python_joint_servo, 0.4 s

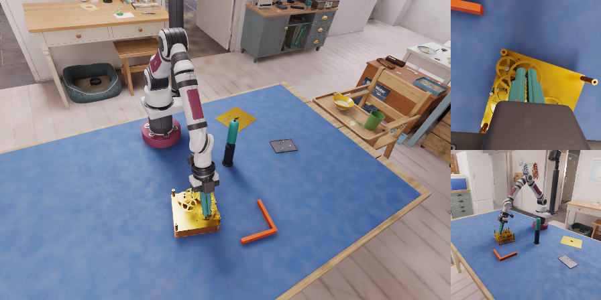R joints 4 37 101 -10 26 -2, 490 -38 89, 32 -4 -95, -9 -100 1, 2. Camera 864 -286 812, -57 43 -70, 51 85 11
arm.servo_j([0.065, 0.653, 1.769, -0.177, 0.453, -0.037])
arm.gripper.move(0.002)

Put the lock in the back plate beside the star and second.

arm.servo_j([0.052, 0.673, 1.720, -0.260, 0.532, 0.154])
arm.gripper.move(0.000)
